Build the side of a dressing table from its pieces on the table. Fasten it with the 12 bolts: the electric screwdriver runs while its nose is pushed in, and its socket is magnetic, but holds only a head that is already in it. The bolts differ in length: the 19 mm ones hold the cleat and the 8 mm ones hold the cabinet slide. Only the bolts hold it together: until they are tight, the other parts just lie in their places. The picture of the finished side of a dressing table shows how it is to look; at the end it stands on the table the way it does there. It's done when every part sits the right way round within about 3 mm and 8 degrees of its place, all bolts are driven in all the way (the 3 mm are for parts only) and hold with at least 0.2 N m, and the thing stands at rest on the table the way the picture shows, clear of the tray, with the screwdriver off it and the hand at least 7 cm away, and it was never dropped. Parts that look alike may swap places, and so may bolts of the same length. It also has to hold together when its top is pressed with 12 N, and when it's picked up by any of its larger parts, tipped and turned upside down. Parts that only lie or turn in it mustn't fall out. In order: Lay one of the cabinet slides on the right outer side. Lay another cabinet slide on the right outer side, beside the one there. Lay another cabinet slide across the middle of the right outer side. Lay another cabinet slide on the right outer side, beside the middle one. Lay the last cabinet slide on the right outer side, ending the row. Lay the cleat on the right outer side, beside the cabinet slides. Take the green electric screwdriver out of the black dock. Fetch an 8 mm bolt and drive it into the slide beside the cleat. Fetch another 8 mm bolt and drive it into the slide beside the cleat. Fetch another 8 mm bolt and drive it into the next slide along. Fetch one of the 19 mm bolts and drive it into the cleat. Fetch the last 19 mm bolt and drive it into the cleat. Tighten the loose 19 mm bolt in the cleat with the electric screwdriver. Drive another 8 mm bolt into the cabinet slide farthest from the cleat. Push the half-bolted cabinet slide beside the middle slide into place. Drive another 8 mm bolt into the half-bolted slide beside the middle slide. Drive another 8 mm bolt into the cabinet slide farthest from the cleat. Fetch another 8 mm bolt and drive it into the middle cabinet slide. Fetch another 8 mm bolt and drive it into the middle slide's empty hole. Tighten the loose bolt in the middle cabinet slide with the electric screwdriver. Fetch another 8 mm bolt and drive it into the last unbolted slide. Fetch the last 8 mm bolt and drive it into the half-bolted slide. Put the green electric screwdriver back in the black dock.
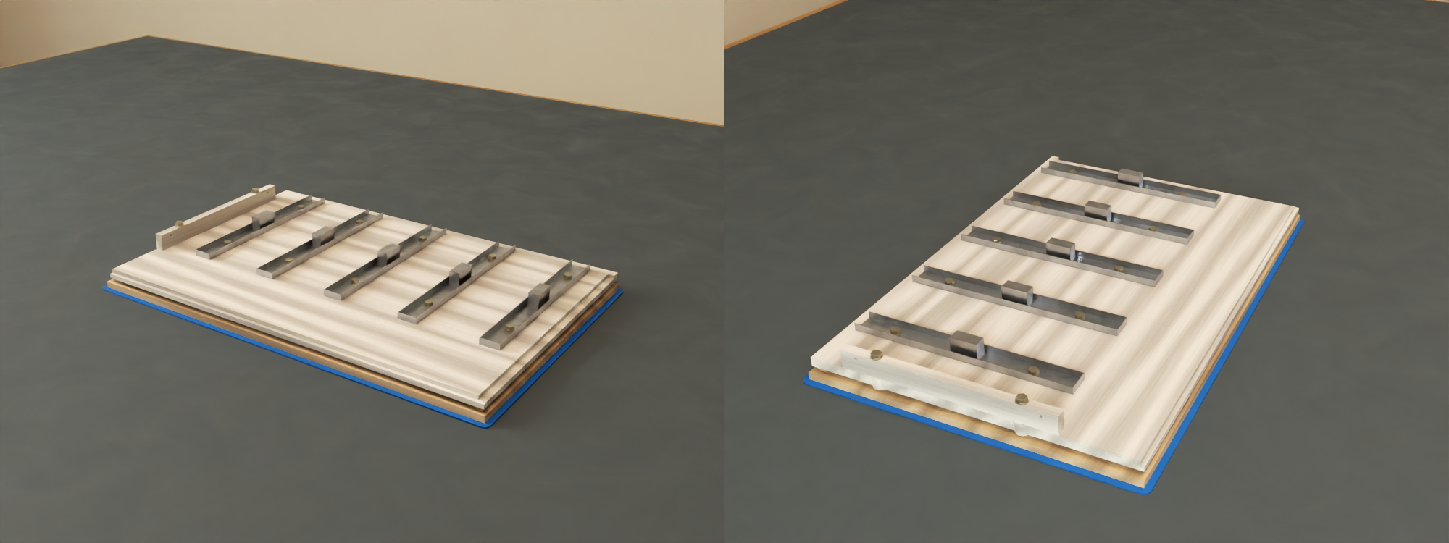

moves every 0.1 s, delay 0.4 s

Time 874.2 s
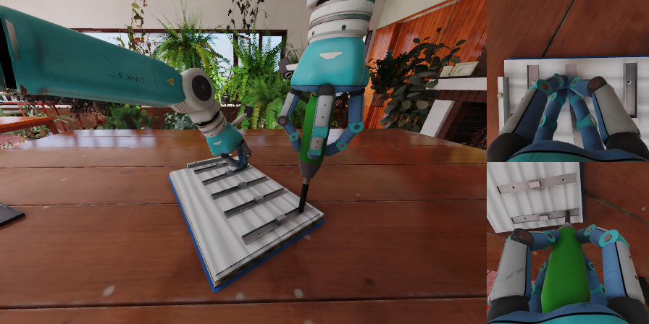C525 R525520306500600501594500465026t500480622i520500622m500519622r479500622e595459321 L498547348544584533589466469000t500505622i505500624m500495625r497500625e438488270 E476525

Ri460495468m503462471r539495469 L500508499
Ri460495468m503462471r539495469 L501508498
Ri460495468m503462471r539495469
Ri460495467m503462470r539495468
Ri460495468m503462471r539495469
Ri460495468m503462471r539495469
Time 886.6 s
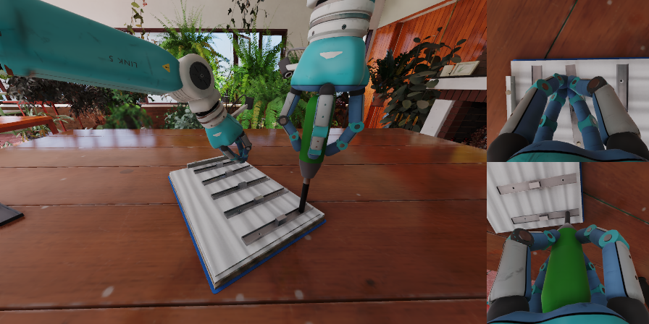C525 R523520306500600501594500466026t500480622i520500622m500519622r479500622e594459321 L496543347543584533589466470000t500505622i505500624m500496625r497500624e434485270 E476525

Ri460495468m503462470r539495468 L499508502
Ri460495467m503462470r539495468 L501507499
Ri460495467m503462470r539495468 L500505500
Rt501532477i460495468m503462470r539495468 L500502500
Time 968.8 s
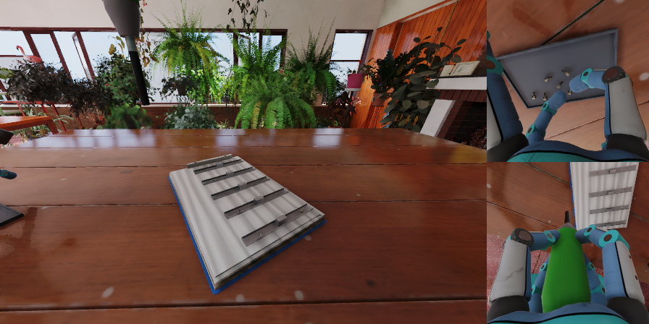C525 R465475306499600501594501466026t500480622i520500622m500519622r479500622e535438314 L376548301500600500597500523011t500512611i596500609m500488611r404500608e371470233 E476525

Rt501531479i460498467m503460467r539498468 L500507500
Rt501531478i460498467m503460467r539498467
Rt501531478i460498467m503460467r539498467 L501500499
Rt501531478i460498467m503460467r539498467
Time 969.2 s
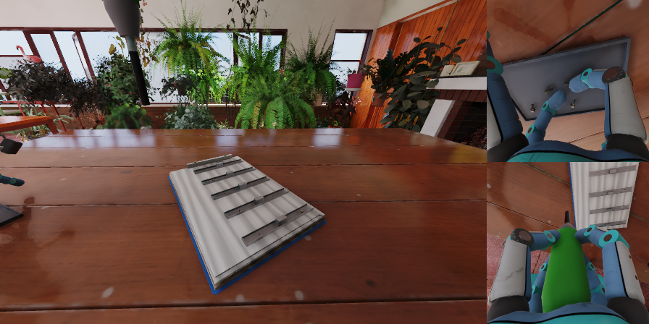C525 R465475306499600501594501466026t500480622i520500622m500519622r479500622e535438314 L376554302500600500597500524011t500512611i596500609m500488611r404500608e372473235 E476525

Rt501531479i460498467m503460467r539498468
Rt501531479i460498467m503460467r539498468
Rt501531478i460498467m503460467r539498467
Rt501531478i460498467m503460467r539498468
Rt501531478i460498467m503460467r539498467 L500499499
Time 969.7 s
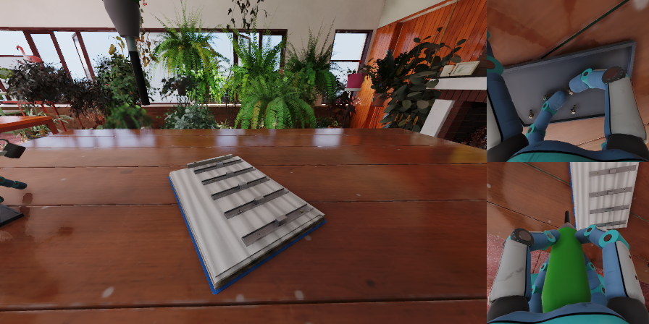C525 R465475306499600501594501466026t500480622i520500622m500519622r479500622e535438314 L376555302500600500597500524011t500512611i596500609m500488611r404500608e372475235 E476525

Ri460498467m503460467r539498468 L500500499
Rt501531479i460498467m503460467r539498468 L500501499
Rt501531479i460498467m503460467r539498468 L500501499
Rt501531478i460498467m503460467r539498467 L500502499m500500501
Rt501531478i460498467m503460467r539498468
Ri460498467m503460467r539498468 Lt500501501
Rt501531479i460498467m503460467r539498468 Lt500501502
Rt501531479i460498467m503460467r539498468 Lm500499502
Ri460498467m503460467r539498468
Rt501531478i460498467m503460467r539498468 Lt500496501m500504501
Rt501531478i460498467m503460467r539498468 L500501499
Rt501531478i460498467m503460467r539498468 Lt500496501m500504501
Rt501531479i460498467m503460467r539498468 Lt500496501m500504501
Rt501531479i460498467m503460467r539498468 Lt500496501m500504501
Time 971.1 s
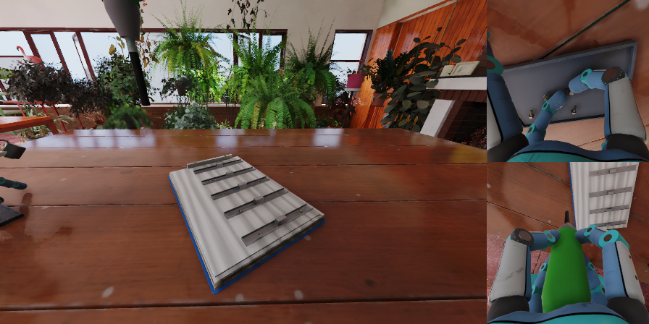C525 R465475306499600501594501466026t500480622i520500622m500519622r479500622e535438315 L376556303500600501597500524009t500511610i596500609m500489610r404500608e372475235 E476525

Ri460498467m503460467r539498468 Lt500501500m500501500
Rt501531478i460498467m503460467r539498468 Lt500499498i498500502m500503497r501500501
Rt501531478i460498467m503460467r539498468 Lt500498497i495500504m500505496r504500503
Ri460498467m503460467r539498468 Lt500497498i495500504r506500505
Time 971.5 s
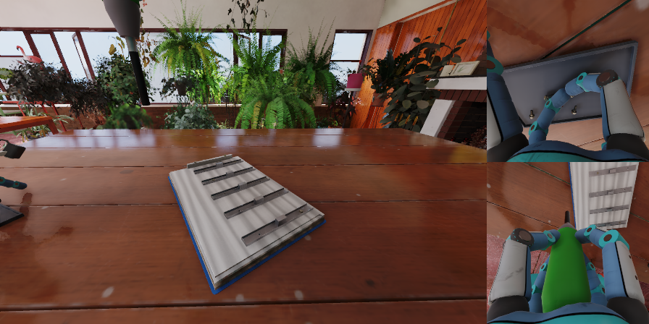C525 R465475306499600501594501466026t500480622i520500622m500519622r479500622e535438314 L376556303500600501597500524000t500505611i596500609m500494611r404500608e372475235 E476525

Rt501531479i460498467m503460467r539498468 Li495500504e500507499
Rt501531479i460498467m503460467r539498468 L501499498t500496498i495500504m500505497r505500504
Ri460498467m503460467r539498468 L501496498i495500504m500506496r505500504
Rt501531478i460498467m503460467r539498468 L501492498t500495497i495500504m500507495r505500504
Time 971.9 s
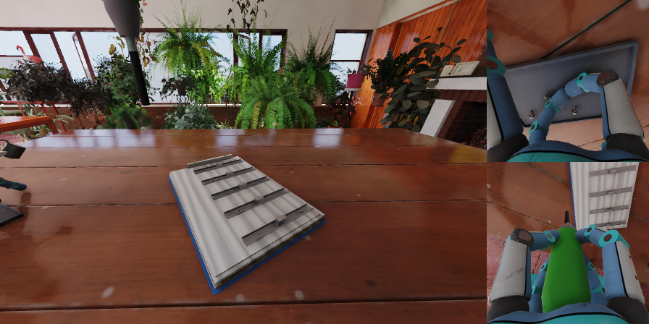C525 R465475306499600501594501466026t500480622i520500622m500519622r479500622e535438314 L376556303500600501597500524000t500506610i593500611m500494610r406500611e372475235 E476525

Rt501531478i460498467m503460467r539498468 L501486497i497500502m500508494
Ri460498467m503460467r539498468 L502483495t500494496m500509493r501500501
Rt501531479i460498467m503460467r539498468 L502483495t500494495m500510492r501500500
Rt501531479i460498467m503460467r539498468 L501487496
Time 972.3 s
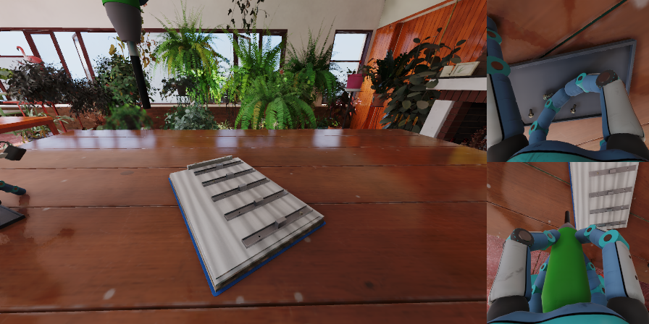C525 R467474308500600501593501464026t500480622i520500622m500519622r479500622e538436315 L378554306500600500598500522000t500505610i588500615m500494610r411500615e373475238 E476525

Ri460498467m503460467r539498468 L501493497i502500499r501500501
Rt501531478i460498467m503460467r539498468
Rt501531478i460498467m503460467r539498468 L500498499
Ri460498467m503460467r539498468 Li501500499
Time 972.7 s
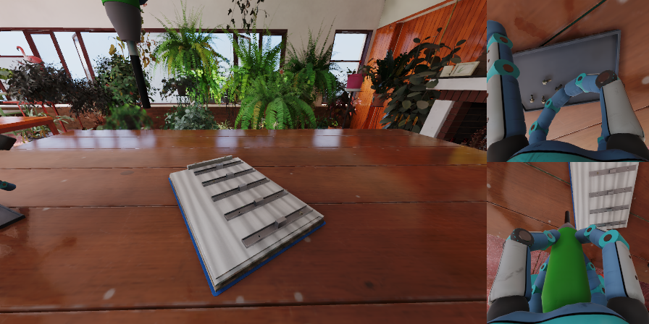C525 R467474308499600501593501464026t500480622i520500622m500519622r479500622e538436315 L379548304500600501598500522000t500505611i583500619m500494611r415500617e372472236 E476525

Rt501531479i460498467m503460467r539498468
Rt501531479i460498467m503460467r539498468
Ri460498467m503460467r539498468 Li498500501
Rt501531478i460498467m503460467r539498468 Li496500502
Rt501531478i460498467m503460467r539498468
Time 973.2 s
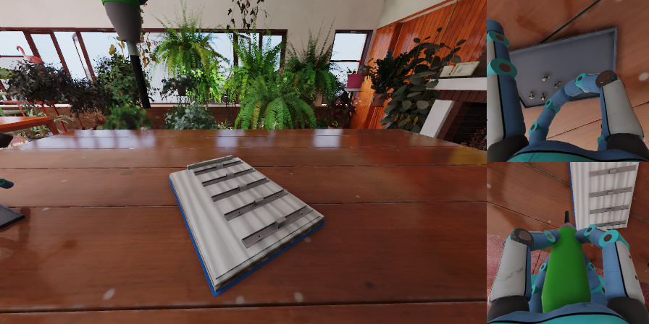C525 R467474308499600501593501464026t500480622i520500622m500519622r479500622e538436315 L379547304500600500598500522000t500505610i585500618m500494611r415500618e371471235 E476525

Ri460498467m503460467r539498468 Li496500502
Rt501531479i460498467m503460467r539498468 Li496500502
Rt501531479i460498467m503460467r539498468 Li496500502
Ri460498467m503460467r539498468
Rt501531478i460498467m503460467r539498468 Li498500501
Rt501531478i460498467m503460467r539498468 Li498500501
Ri460498467m503460467r539498468
Rt501531479i460498467m503460467r539498468
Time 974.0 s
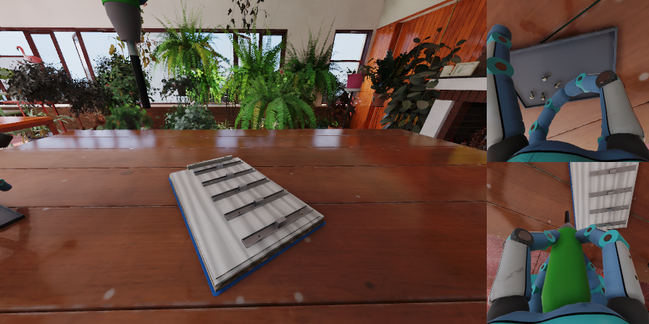C525 R467474308499600501593501464026t500480622i520500622m500519622r479500622e538436315 L379547304500600500598500522000t500505610i578500621m500494611r415500618e371471235 E476525

Rt501531479i460498467m503460467r539498468
Ri460498467m503460467r539498468
Rt501531478i460498467m503460467r539498468
Rt501531478i460498467m503460467r539498468
Ri460498467m503460467r539498468
Rt501531479i460498467m503460467r539498468
Rt501531479i460498467m503460467r539498468
Ri460498467m503460467r539498468
Rt501531478i460498467m503460467r539498468
Rt501531478i460498467m503460467r539498468
Ri460498467m503460467r539498468
Rt501531479i460498467m503460467r539498468
Rt501531479i460498467m503460467r539498468
Ri460498467m503460467r539498468
Rt501531478i460498467m503460467r539498468
Rt501531478i460498467m503460467r539498468
Ri460498467m503460468r539498468
Rt501531479i460498467m503460467r539498468
Rt501531479i460498467m503460467r539498468
Ri460498467m503460467r539498468
Rt501531478i460498467m503460467r539498468
Rt501531478i460498467m503460467r539498468
Ri460498467m503460468r539498468
Rt501531479i460498467m503460467r539498468
Rt501531479i460498467m503460467r539498468 L500496499
Ri460498467m503460468r539498468 L500487499
Rt501531478i460498466m503460467r539498467 L502477500
Rt501531478i460498467m503460467r539498468 L506472500501498498500
Ri460498467m503460467r539498468 L511474499501495495500
Rt501531479i460498467m503460467r539498468 L516480498503491491500
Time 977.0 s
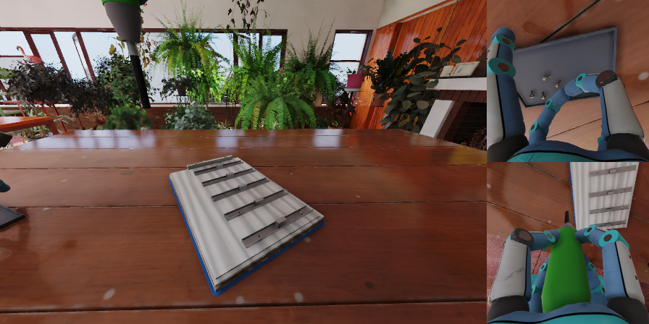C525 R467474308500600501593501464026t500480622i520500622m500519622r479500622e538436315 L379546303500600500598500522000t500505610i576500622m500494611r415500618e371470235 E476525

Rt501531479i460498467m503460467r539498468 L521487498504487487500
Rt501531479i460498467m503460468r539498468 L523491498504485484500
Rt501531478i460498466m503460467r539498467 L525491499504484483500
Rt501531478i460498467m503460467r539498468 L526491499503485483500
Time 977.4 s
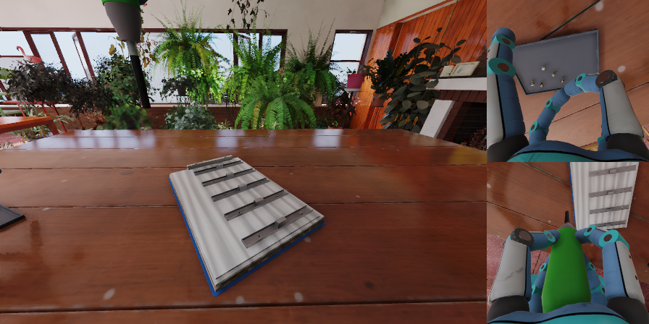C525 R467474308499600501593501464026t500480622i520500622m500519622r479500622e538436315 L382536304505600502596494527000t500505610i576500622m500494611r415500618e370466233 E476525

Ri460498467m503460468r539498468 L527492499502485483500
Rt501531479i460498467m503460467r539498468 L526493499501486482500
Rt501531479i460498467m503460467r539498468 L526493499500487482500
Rt501531478i460498466m503460467r539498467 L526493499499487482500t500494496m500511492
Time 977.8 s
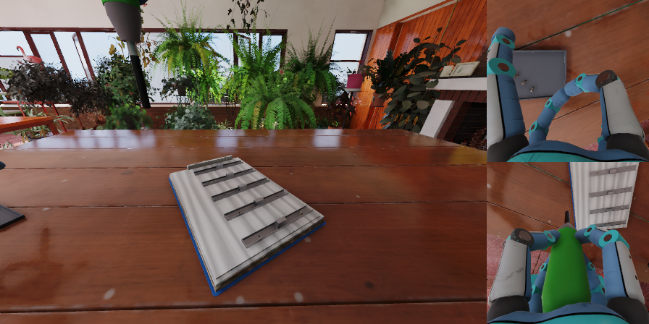C525 R467474308500600501593501464026t500480622i520500622m500519622r479500622e538436315 L393532304527596512583471547000t500505610i576500622m500494611r415500618e368466228 E476525

Rt501531478i460498466m503460467r539498467 L526493498499487481500
Rt501531479i460498467m503460468r539498468 L526492498498487481500
Rt501531479i460498467m503460467r539498468 L527492499497488481500t500494495
Ri460498467m503460468r539498468 L528493499497489481500
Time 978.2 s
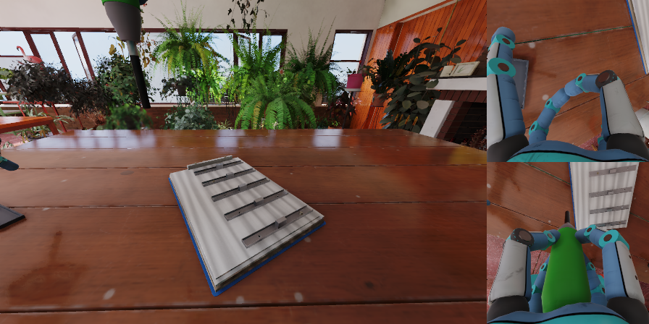C525 R467474308499600501593501464026t500480622i520500622m500519622r479500622e538436315 L405529304548585520561451563000t500505610i576500622m500494611r415500618e366469223 E476525

Rt501531478i460498466m503460467r539498467 L527493499496490480500e499511496
Rt501531478i460498467m503460467r539498468 L526493499496491480500
Ri460498467m503460468r539498468 L526493499495492480500
Rt501531479i460498467m503460467r539498468 L527492499494492479500
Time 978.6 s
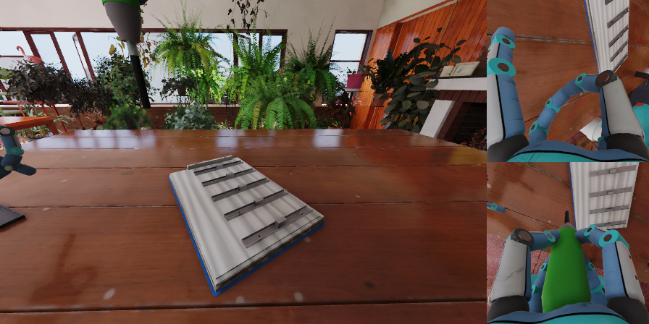C525 R467474308499600501593501464026t500480622i520500622m500519622r479500622e538436315 L417526304566570528531440574000t500505611i576500622m500494611r415500618e364474220 E476525

Rt501531479i460498467m503460467r539498468 L527492499494493479500
Rt501531478i460498466m503460467r539498467 L527493499494494479500
Rt501531478i460498466m503460467r539498467 L528494499494495479500
Rt501531479i460498467m503460468r539498468 L527494499493496479500
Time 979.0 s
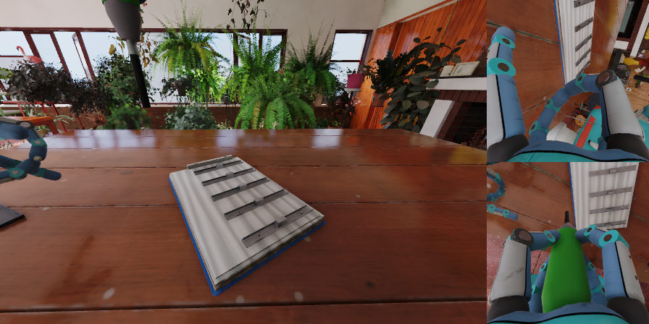C525 R465476306499600501594501466026t500480622i520500622m500519622r479500622e535438314 L427524301579549535501441581000t500505611i576500622m500494611r415500618e363481215 E476525

Rt501531479i460498467m503460467r539498468 L526493499493496479500
Ri460498467m503460467r539498468 L526493500493497480500
Rt501531478i460498466m503460467r539498467 L525494500493499482500
Rt501531478i460498466m503460467r539498467 L523496501495499486500
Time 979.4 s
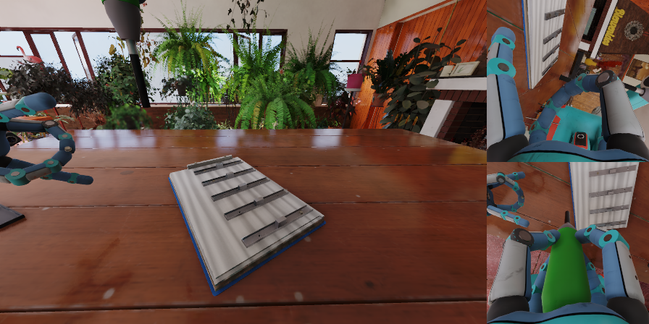C525 R465476306499600501594501466026t500480622i520500622m500519622r479500622e535438314 L439521302588526539476453585000t500505611i576500622m500494611r415500618e365492215 E476525

Rt501531479i460498467m503460467r539498468 L522496504497499491500
Rt501531479i460498467m503460467r539498468 L524496506499500495500
Rt501531479i460498467m503460467r539498468 L525497508
Rt501531478i460498466m503460467r539498467 L521498507
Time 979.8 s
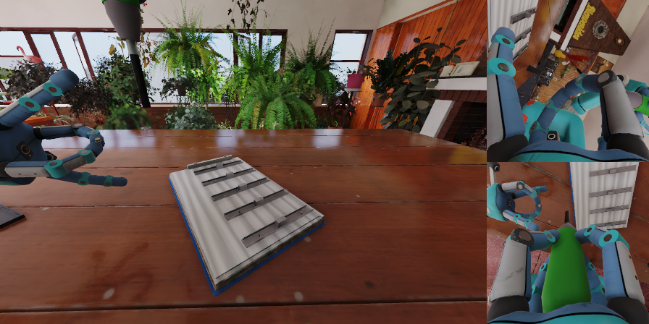C525 R465476306499600501594501466026t500480622i520500622m500519622r479500622e535438314 L450519302591504541462472588000t500505611i576500622m500494611r415500618e369504216 E476525

Rt501531478i460498466m503460467r539498467 L515498506
Ri460498467m503460468r539498468 L508498503
Rt501531479i460498467m503460467r539498468 L503498500
Rt501531479i460498467m503460467r539498468
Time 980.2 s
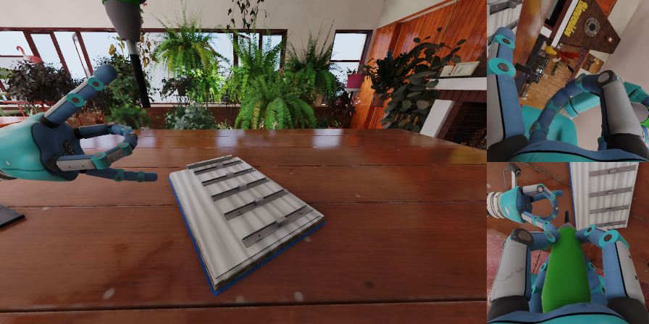C525 R465476306499600501594501466026t500480622i520500622m500519622r479500622e535438314 L460518306591498541460476588000t500505611i576500622m500494611r415500618e374510221 E476525

Ri460498467m503460467r539498468
Rt501531478i460498466m503460467r539498467
Rt501531478i460498466m503460467r539498467
Rt501531479i460498467m503460467r539498468
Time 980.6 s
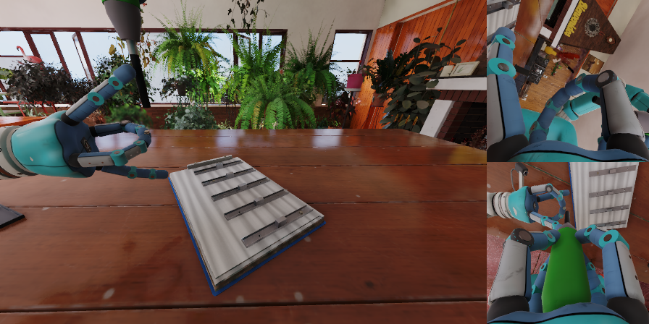C525 R465476306499600501594501466026t500480622i520500622m500519622r479500622e535438314 L463517307591498541460475588000t500505611i576500622m500494611r415500618e376510224 E476525

Rt501531479i460498467m503460467r539498468
Rt501531479i460498467m503460467r539498468
Rt501531478i460498466m503460467r539498467
Rt501531478i460498466m503460467r539498467
Rt501531479i460498467m503460467r539498468
Rt501531479i460498467m503460467r539498468
Rt501531479i460498467m503460467r539498468
Rt501531478i460498466m503460467r539498467
Rt501531478i460498466m503460467r539498467
Rt501531479i460498467m503460467r539498468
Rt501531479i460498467m503460467r539498468
Rt501531479i460498467m503460467r539498468
Rt501531478i460498466m503460467r539498467
Rt501531478i460498466m503460467r539498467
Rt501531479i460498467m503460467r539498468
Rt501531479i460498467m503460467r539498468
Rt501531479i460498467m503460467r539498468
Rt501531478i460498466m503460467r539498467
Rt501531478i460498466m503460467r539498467
Rt501531479i460498467m503460467r539498468
Rt501531479i460498467m503460467r539498468
Rt501531479i460498467m503460467r539498468
Rt501531478i460498466m503460467r539498467
Rt501531478i460498466m503460467r539498467
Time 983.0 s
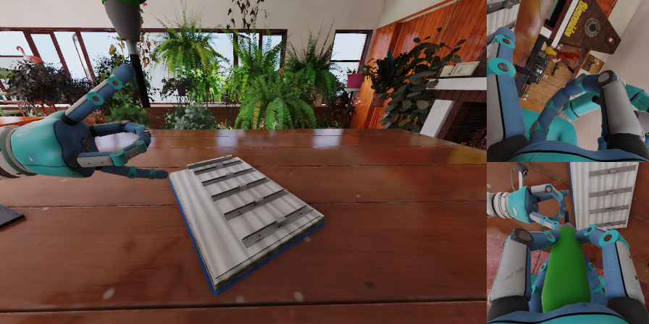C525 R465476306499600501594501466026t500480622i520500622m500519622r479500622e535438314 L463517307591498541460475588000t500505611i576500622m500494611r415500618e376510224 E476525

Rt501531479i460498467m503460467r539498468
Rt501531479i460498467m503460467r539498468
Rt501531479i460498467m503460467r539498468 Lm500511491
Rt501531478i460498466m503460467r539498467
Rt501531478i460498466m503460467r539498467
Rt501531479i460498467m503460467r539498468
Rt501531479i460498467m503460467r539498468
Rt501531479i460498467m503460467r539498468
Rt501531478i460498466m503460467r539498468
R500498499500499500500t501531478i460498466m503460467r539498468 L500498499
R500498499500493500500t501531479i460498467m503460467r539498468 L500493499
R501498499500485500500t501531479i460498467m503460467r539498468 L500489499
R501497499500480500500t501531479i460498467m503460467r539498468 L499488500
R501497499500478500500t501531478i460498466m503460467r539498468 L499490500
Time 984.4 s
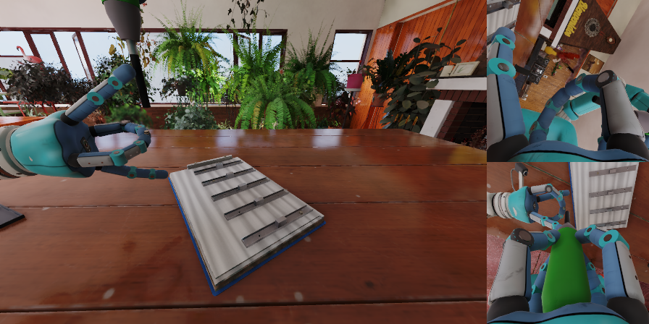C525 R465476306499600501594501466026t500480622i520500622m500519622r479500622e535438314 L463517307591498541460475588000t500505611i576500622m500494611r415500618e376510224 E476525

R501498499500481500500t501531478i460498466m503460467r539498468 L500494499
R501498499500487500500t501531479i460498467m503460467r539498468
Rt501531479i460498467m503460467r539498468
Rt501531478i460498466m503460467r539498467
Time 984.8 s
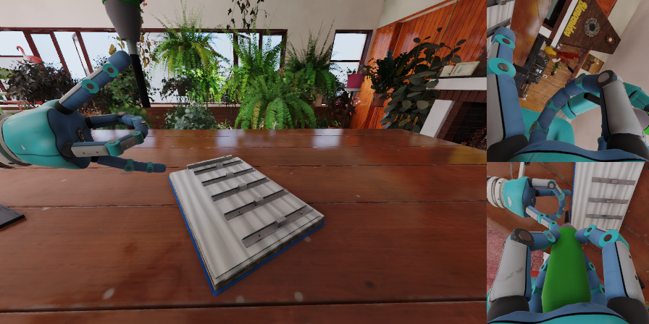C525 R465476306499600501599501489026t500480622i520500622m500519622r479500622e535439315 L463514307591498541460475588000t500505611i576500622m500494611r415500618e375508224 E476525

Rt501531478i460498466m503460467r539498468
Rt501531478i460498466m503460467r539498468
Rt501531479i460498467m503460467r539498468
Rt501531479i460498467m503460467r539498468
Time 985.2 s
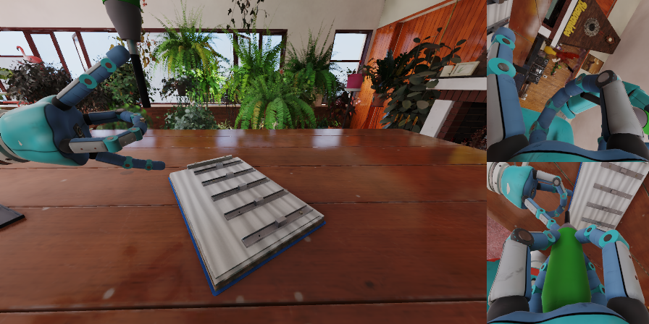C525 R465476306499600500600501505026t500480622i520500622m500519622r479500622e535440315 L463513307591498541460475588000t500505611i576500622m500494611r415500618e375507225 E476525

Rt501531478i460498466m503460467r539498467
Rt501531478i460498466m503460467r539498468
Rt501531478i460498466m503460467r539498468
Rt501531479i460498467m503460467r539498468
Rt501531479i460498467m503460467r539498468
Rt501531478i460498466m503460467r539498467
Rt501531478i460498466m503460467r539498468
Rt501531478i460498466m503460467r539498468
Rt501531479i460498467m503460467r539498468
Rt501531479i460498467m503460467r539498468 L500498499
Rt501531478i460498466m503460467r539498467
Rt501531478i460498466m503460467r539498468
Rt501531478i460498466m503460467r539498468
Rt501531479i460498467m503460467r539498468
Rt501531479i460498467m503460467r539498468
Rt501531478i460498466m503460467r539498467
Rt501531478i460498466m503460467r539498468
Rt501531478i460498466m503460467r539498468
Rt501531479i460498467m503460467r539498468
Rt501531479i460498467m503460467r539498468
Rt501531478i460498466m503460467r539498467
Rt501531478i460498466m503460467r539498468
Rt501531478i460498466m503460467r539498468
Rt501531479i460498466m503460467r539498468
Rt501531479i460498466m503460467r539498468
Ri460498466m503460467r539498467
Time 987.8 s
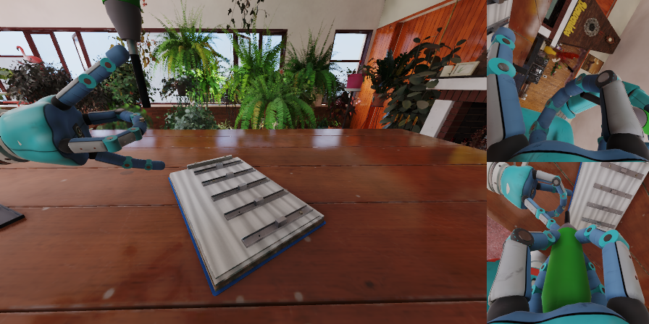C525 R465476306499600500600501505026t500480622i520500622m500519622r479500622e535440315 L463513307591498541460475588000t500505611i576500622m500494611r415500618e375507225 E476525

Rt501531478i460498466m503460467r539498468
Rt501531478i460498466m503460467r539498468
Rt501531478i460498466m503460467r539498468
Rt501531479i460498466m503460467r539498468
Rt501531479i460498466m503460467r539498468
Ri460498466m503460467r539498467
Rt501531478i460498466m503460467r539498468
Rt501531478i460498466m503460467r539498468 L503496500
Rt501531478i460498466m503460467r539498468 L505494500
Rt501531479i460498466m503460467r539498468 L506492500
Rt501531479i460498466m503460467r539498468 L506492500
Ri460498466m503460467r539498467 L504493500
Rt501531478i460498466m503460467r539498468 L502493499
Rt501531478i460498466m503460467r539498468 L501494499
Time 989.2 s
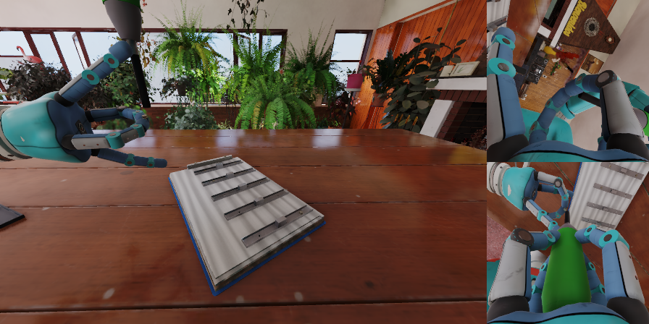C525 R465476306499600500600501505026t500480622i520500622m500519622r479500622e535440315 L464512307591498541460476588000t500505611i576500622m500494611r415500618e375507225 E476525

Rt501531478i460498466m503460467r539498468 L500496500
Rt501531478i460498466m503460467r539498468
R500498499t501531479i460498467m503460467r539498468
Rt501531479i460498467m503460467r539498468 L501497499
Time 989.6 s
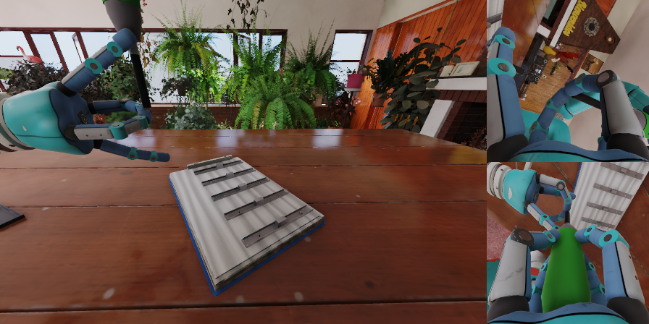C525 R465476306499600500600501505026t500480622i520500622m500519622r479500622e535440315 L465509308591498541460475588000t500505611i576500622m500494611r415500618e375505227 E476525

Rt501531478i460498466m503460467r539498468
Rt501531478i460498466m503460467r539498468 L501497499
Rt501531478i460498466m503460467r539498468
Rt501531479i460498467m503460467r539498468
